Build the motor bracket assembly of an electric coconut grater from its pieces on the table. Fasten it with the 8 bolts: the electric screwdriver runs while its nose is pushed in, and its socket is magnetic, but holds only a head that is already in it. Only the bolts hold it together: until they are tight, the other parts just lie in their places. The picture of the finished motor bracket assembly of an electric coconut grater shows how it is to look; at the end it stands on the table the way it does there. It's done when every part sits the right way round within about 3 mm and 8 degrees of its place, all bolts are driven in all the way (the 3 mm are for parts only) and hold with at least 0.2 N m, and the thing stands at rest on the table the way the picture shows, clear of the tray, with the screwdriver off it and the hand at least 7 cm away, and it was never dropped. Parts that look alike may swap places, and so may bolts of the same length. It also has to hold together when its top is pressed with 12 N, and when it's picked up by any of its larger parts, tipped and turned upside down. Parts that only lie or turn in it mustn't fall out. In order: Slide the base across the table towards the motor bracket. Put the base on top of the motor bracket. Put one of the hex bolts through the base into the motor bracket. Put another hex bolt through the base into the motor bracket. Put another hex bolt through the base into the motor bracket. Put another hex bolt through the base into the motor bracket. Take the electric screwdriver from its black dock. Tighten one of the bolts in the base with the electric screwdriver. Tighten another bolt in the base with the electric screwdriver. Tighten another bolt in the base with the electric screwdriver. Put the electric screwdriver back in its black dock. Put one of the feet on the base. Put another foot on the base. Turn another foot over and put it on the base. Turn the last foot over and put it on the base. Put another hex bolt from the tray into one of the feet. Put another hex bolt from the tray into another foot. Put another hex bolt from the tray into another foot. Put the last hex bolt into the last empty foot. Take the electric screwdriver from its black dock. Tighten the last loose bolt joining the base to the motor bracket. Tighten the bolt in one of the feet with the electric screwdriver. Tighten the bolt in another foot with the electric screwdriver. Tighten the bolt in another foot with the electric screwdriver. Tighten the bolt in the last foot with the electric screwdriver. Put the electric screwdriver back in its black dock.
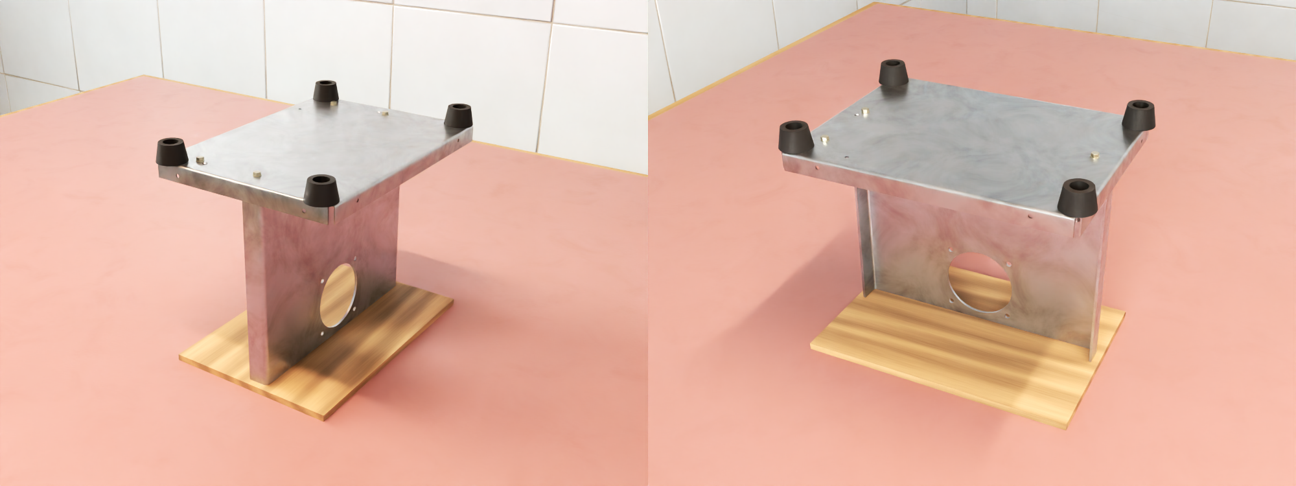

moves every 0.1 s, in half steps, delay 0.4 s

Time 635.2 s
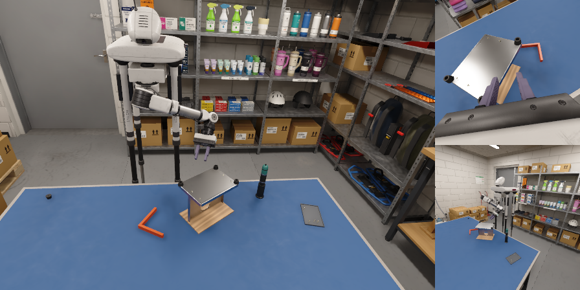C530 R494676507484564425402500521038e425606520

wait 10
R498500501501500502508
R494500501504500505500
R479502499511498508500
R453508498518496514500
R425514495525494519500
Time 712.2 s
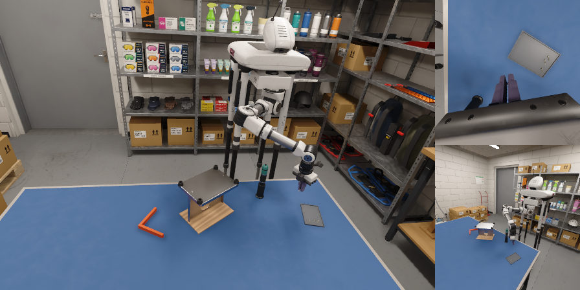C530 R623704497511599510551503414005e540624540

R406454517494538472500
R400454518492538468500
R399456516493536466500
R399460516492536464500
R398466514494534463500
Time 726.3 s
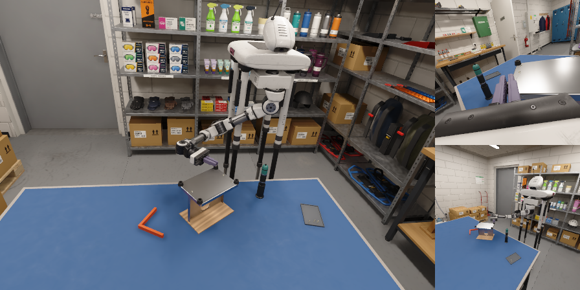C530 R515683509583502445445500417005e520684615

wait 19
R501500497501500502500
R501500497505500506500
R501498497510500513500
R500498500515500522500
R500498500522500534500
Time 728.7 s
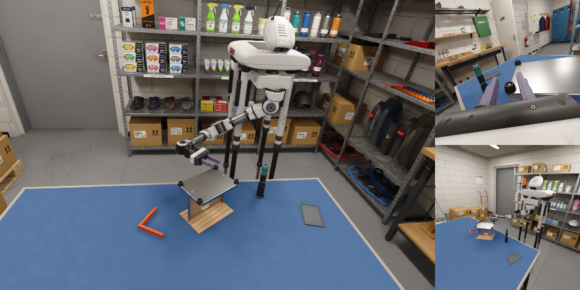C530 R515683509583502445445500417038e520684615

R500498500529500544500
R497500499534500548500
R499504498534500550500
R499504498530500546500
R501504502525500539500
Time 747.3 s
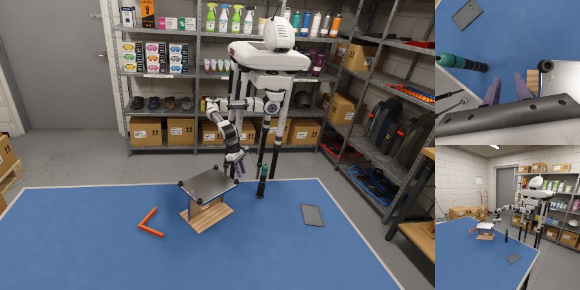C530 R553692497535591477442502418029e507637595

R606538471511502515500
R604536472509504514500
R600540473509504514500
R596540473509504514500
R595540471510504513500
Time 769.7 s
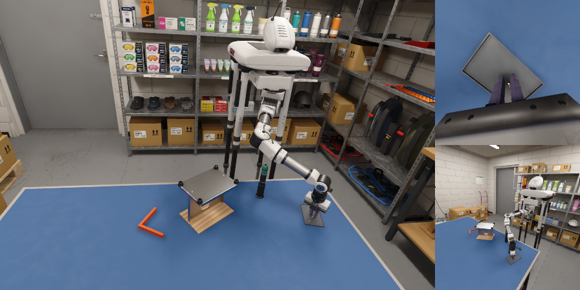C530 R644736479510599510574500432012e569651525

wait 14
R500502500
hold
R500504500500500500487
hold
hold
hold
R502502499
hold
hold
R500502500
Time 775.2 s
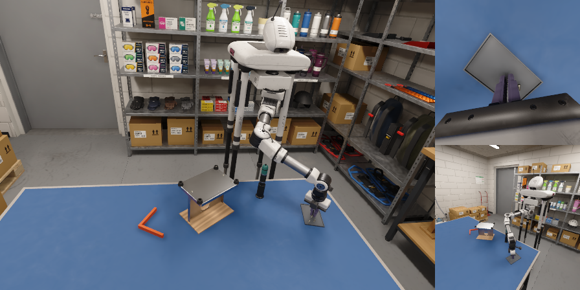C530 R643732479509599510571500430005e567649525

R397454486501556502500
R392452486497552499500e419458544
R390450487492550497500
R392448491489548496500
R393452492486548493500
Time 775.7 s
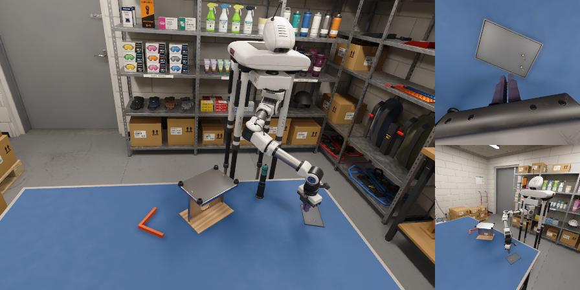C530 R626722476510599509537505407005e552641531

R392450491482546491500
R392452491482546489500
R394452490481544487500
R395454492480542485500
R394452494478540481500
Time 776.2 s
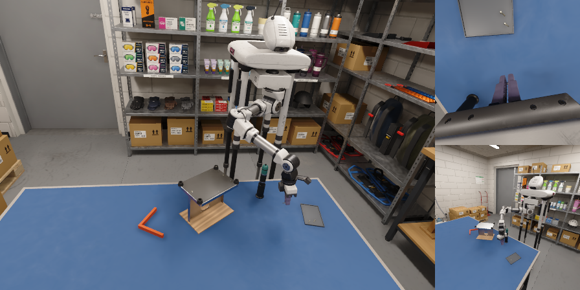C530 R598709474516599495495496400005e531632547

R394452494479540479500
R394454494478540477500
R393456492478538477500
R389454494477536475500
R388454497478534473500
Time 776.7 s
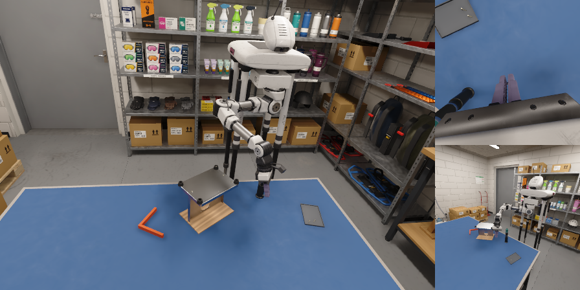C530 R572697472522593471457482411005e515630570

R388456497476532472500
R388460497475530470500
R386464496474530468500
R384466497473528466500
R383466499471526467500
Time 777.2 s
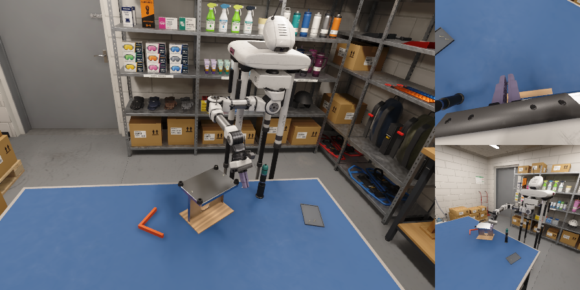C530 R544686471528580446428480433005e507636593

R382466502471524465500
R384466507466520465500
R388472510462516467500
R389484512457512474500
R399500510455510479500
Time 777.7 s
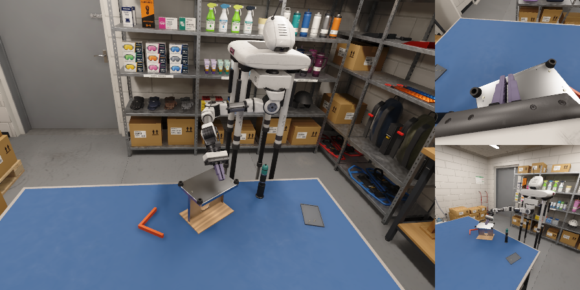C530 R515676471531556423410491457005e507653606

R420520508457508484500
R448528507464506490500
R471526505475504494500
R487518501485502496500
hold
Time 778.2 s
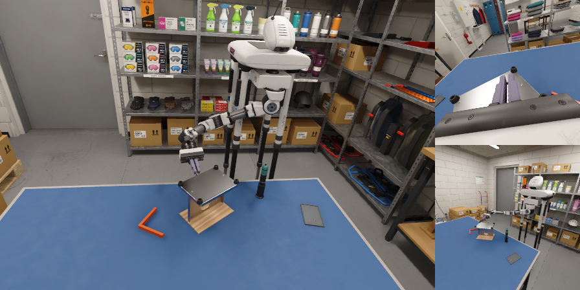C530 R488672473531518407405501469005e516677605

R500502500
hold
hold
hold
hold
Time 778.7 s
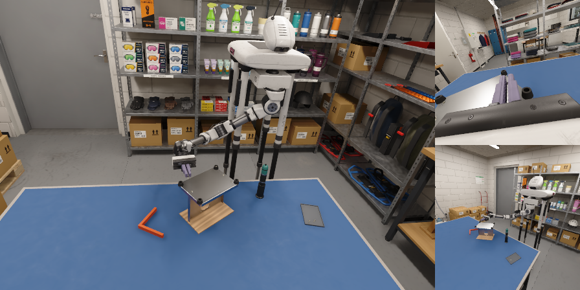C530 R482677474529502404404500471005e520684602

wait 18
R495500498
R489502496
R479504492
R469506490
R465506492
R472506491
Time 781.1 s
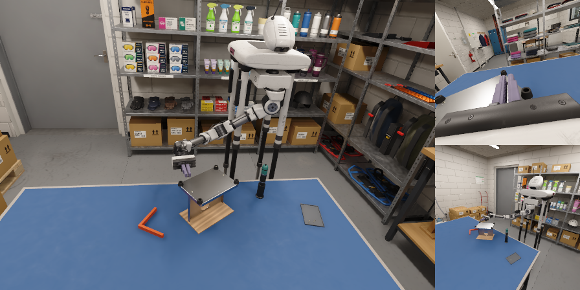C530 R481677474529502404404500471005e520683601

R480508494
R488512497
R496516500
R500518500
R500514500
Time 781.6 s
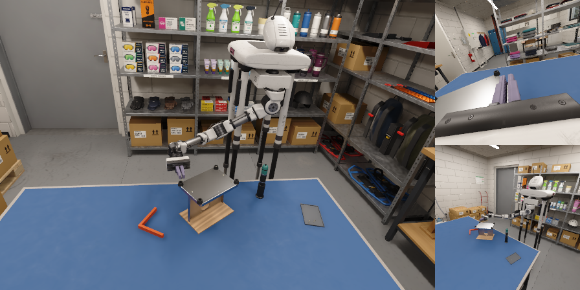C530 R475679472530502404404500470005e518680595

hold
hold
hold
hold
hold
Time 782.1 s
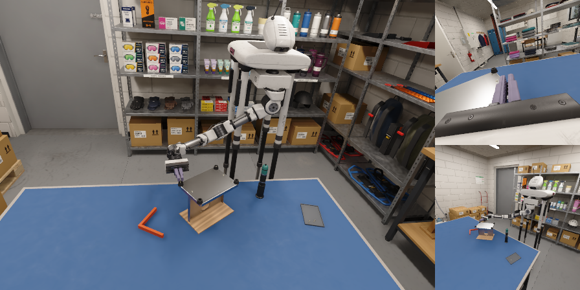C530 R474682472529502404404500471005e519680594

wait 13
R500502500
hold
R500504500
hold
R500504500
R500504500
hold
R500504500
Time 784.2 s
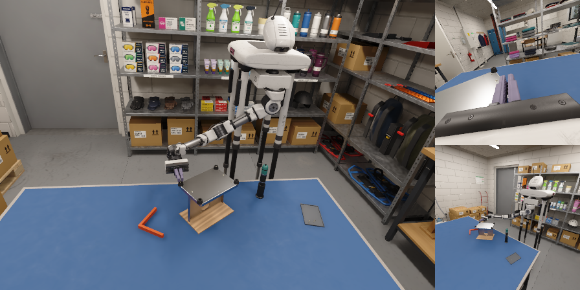C530 R474683472529502404404500471005e519681594

hold
hold
hold
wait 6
Re510512493
hold
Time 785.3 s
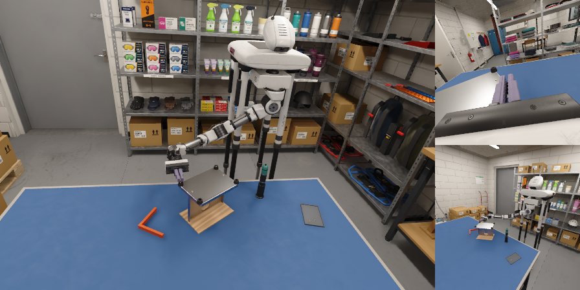C530 R474683472529501404404500471005e519681594

hold
hold
R502504499
hold
hold
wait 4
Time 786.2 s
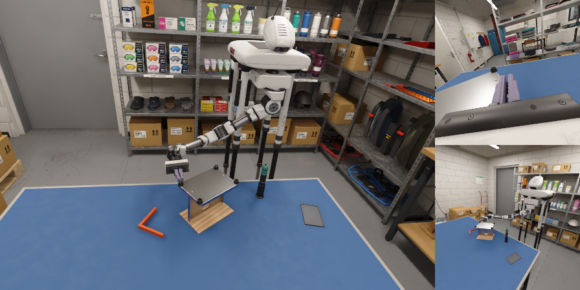C530 R474683472529501404404500471005e521682593

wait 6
Re508510494
hold
hold
hold
hold
R504504498
hold
hold
hold
R500500500
R500502500
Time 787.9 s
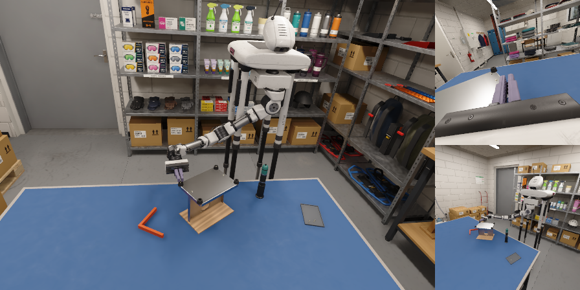C530 R474683472529502404404500471005e522684592

hold
R500504500
hold
hold
hold
hold
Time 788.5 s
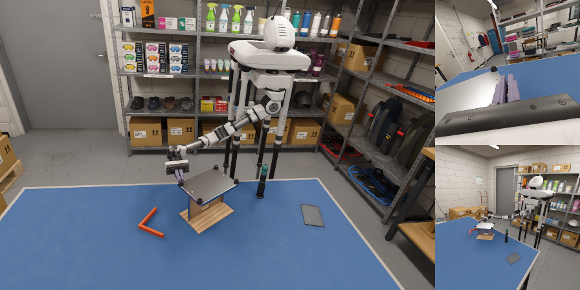C530 R474684472529502404404500471005e522684592

Re506506495
hold
hold
hold
hold
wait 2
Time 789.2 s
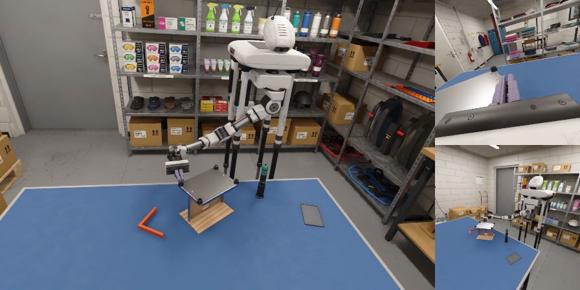C530 R474684472529501404404500471005e522685591

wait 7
R498502501
R496500502
R496498502
hold
hold
hold
hold
hold
hold
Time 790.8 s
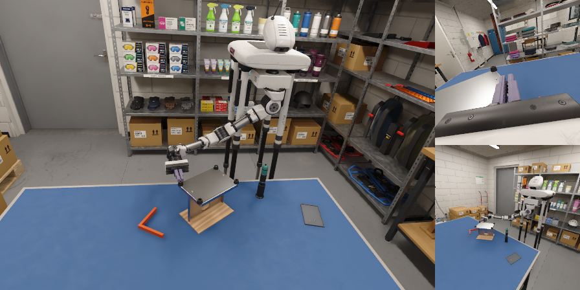C530 R474683472529502404404500471005e522684591

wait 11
R500500500500500500533
hold
hold
hold
hold
hold
hold
hold
hold
hold
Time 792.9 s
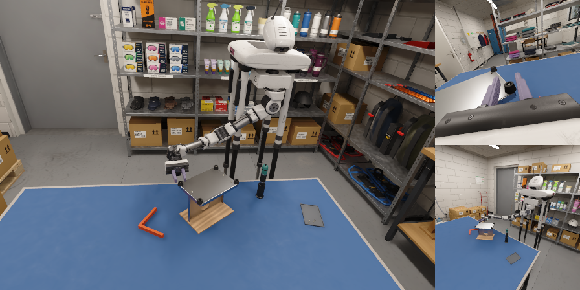C530 R474683472529502404404500471038e522684591

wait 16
R500500500503500501500
R499500498508500503500
R499498498518500505500
R501498497528500509500
R502498499539500513500
R500500500550500517500
R500502500557500518500
R500504500559500519500
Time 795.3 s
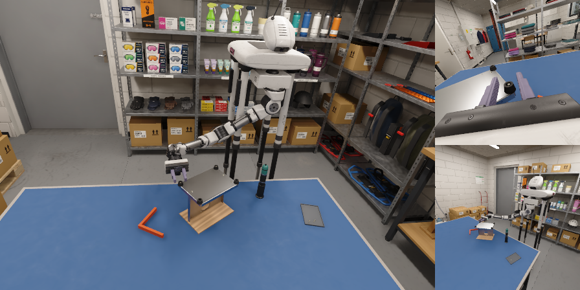C530 R474683472529510405404500471038e520681592

R500506500553500515500
R500504500543500513500
R500502500531500510500
R499500498521500508500
R497500499511500504500
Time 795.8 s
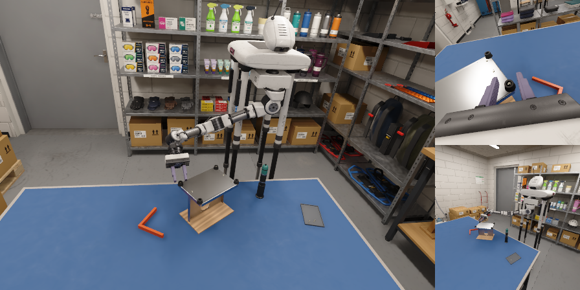C530 R474684471525554419404500471038e511661591

hold
hold
hold
hold
hold
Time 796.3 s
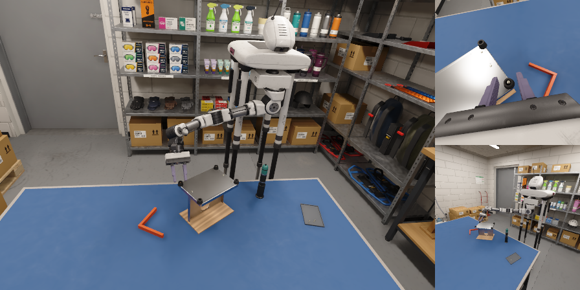C530 R474684471521571432404500471038e510653587

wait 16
R500504500
R501508502
R501514502
R500516500
R500512500
hold
hold
hold
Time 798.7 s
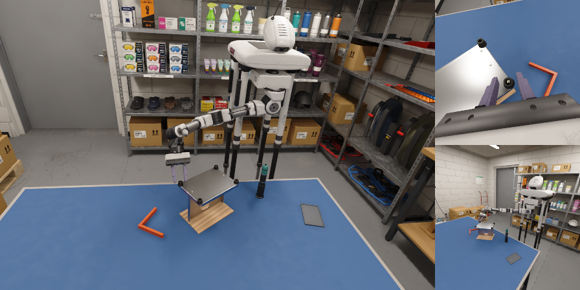C530 R474686471521570432404500471038e510655587

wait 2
R500500500502500499483
hold
R500500500500500500500
hold
R500500500
hold
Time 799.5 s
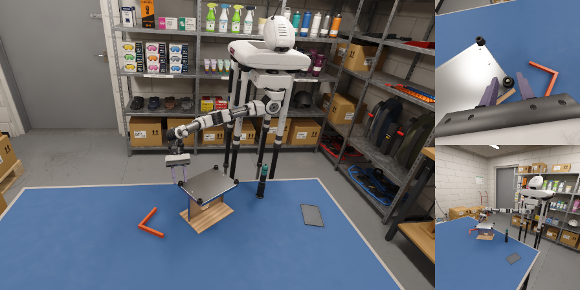C530 R474687471521571433404500471038e511655587

hold
hold
hold
hold
hold
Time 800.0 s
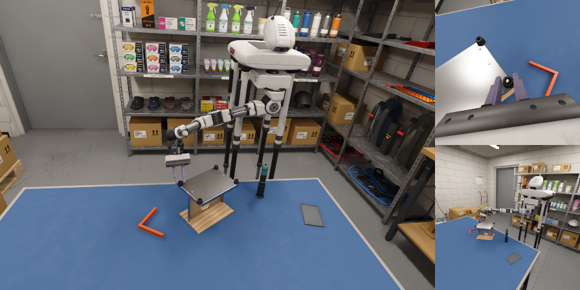C530 R474687471521571432404500471023e511655587

hold
hold
hold
hold
hold
hold
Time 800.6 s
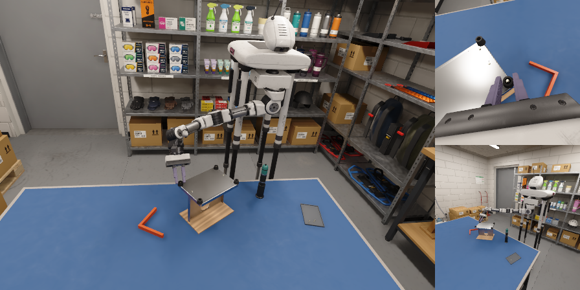C530 R474687471521571432404500471023e511655587

hold
hold
hold
hold
hold
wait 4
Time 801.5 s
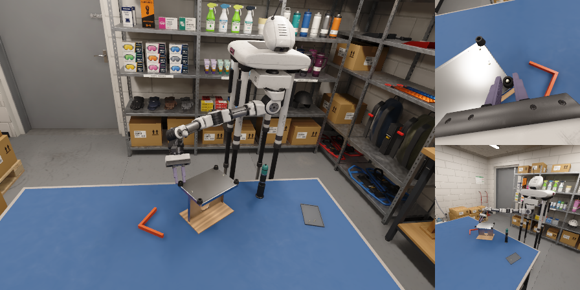C530 R474687471521571432404500471023e511655587

hold
R501500497
hold
R503500496
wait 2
R500500500
hold
R499500503
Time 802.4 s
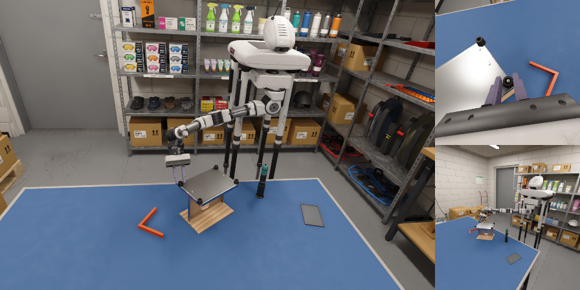C530 R474687471521571432404500471023e511655587

hold
hold
hold
hold
hold
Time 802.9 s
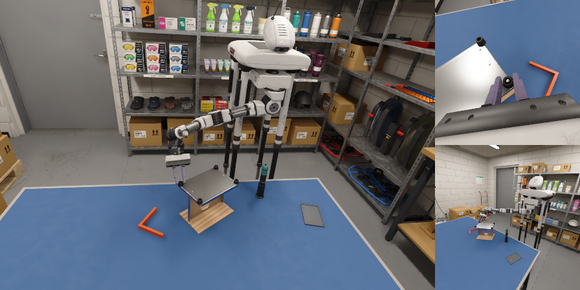C530 R474687471521571432404500471023e511655587

hold
hold
hold
hold
hold
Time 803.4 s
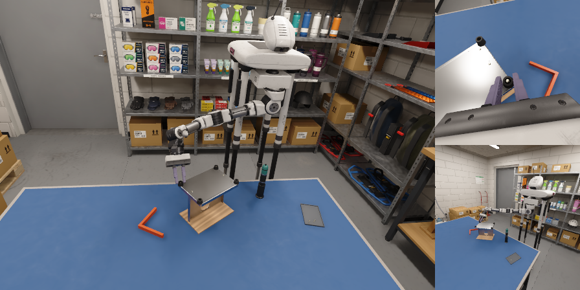C530 R474687471521571432404500471023e511655587

hold
hold
hold
hold
hold
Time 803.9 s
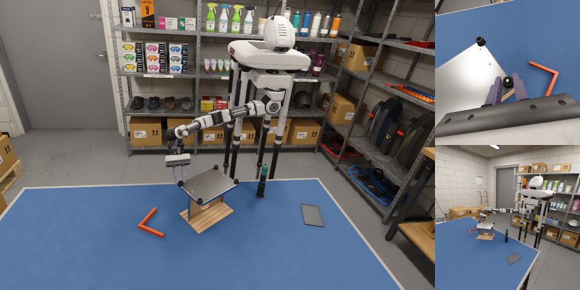C530 R474687471521571432404500471023e511655587

hold
hold
hold
hold
hold
R500500500500500500513
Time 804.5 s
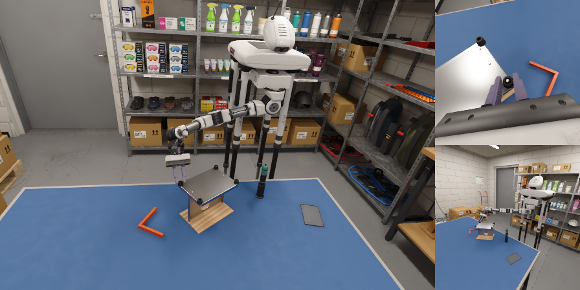C530 R474687471521571432404500471023e511655587

hold
hold
hold
hold
hold
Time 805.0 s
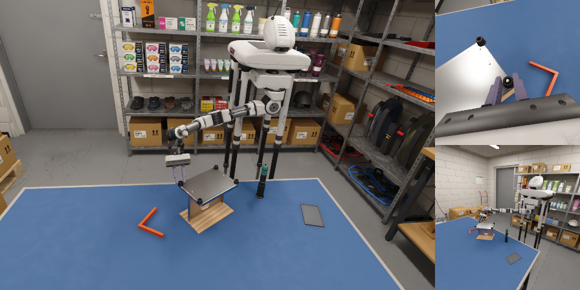C530 R474687471521571432404500471023e511655587

hold
hold
hold
hold
hold
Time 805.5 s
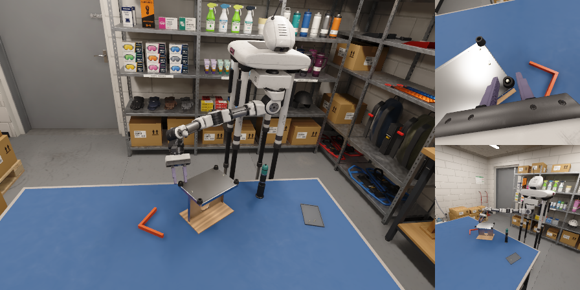C530 R474687471521571432404500471036e511655587

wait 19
R500500500497500499500
R500496500492500497500
R500494500482500495500
R500490500474500492500
R501488502462500489500
R499484503453500484500
R499486503448500482500
R497488504449500484500
R499494503454500486500
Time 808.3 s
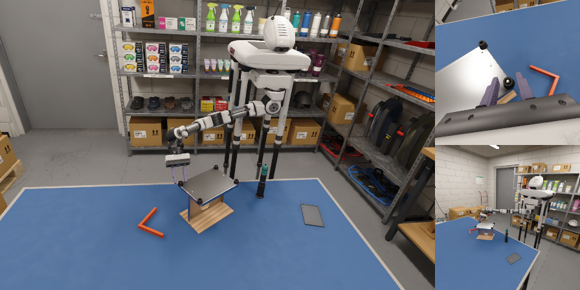C530 R474685471524560424404500471036e511662591

R499496503464500488500
R500498500474500492500
R498498501482500495500
R500498500
hold
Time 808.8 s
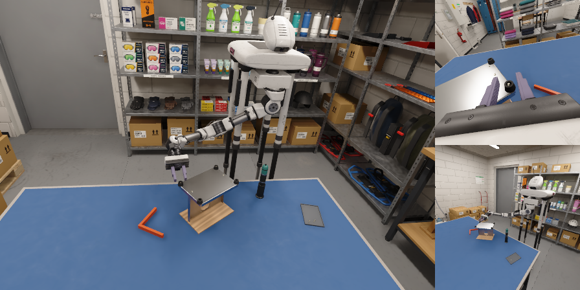C530 R474682472529521407404500470036e518679594

hold
hold
hold
hold
hold
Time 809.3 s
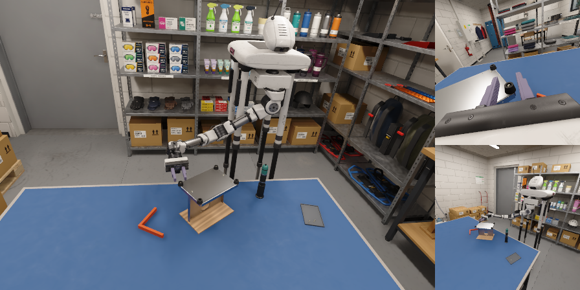C530 R474682472529510405404500470036e520681593

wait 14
R500500500504500500500
R500500500510500502500
R499500498519500507500
R501502497527500510500
R501504497539500513500
R501506497546500514500
R501504497551500516500
R501506497551500516500
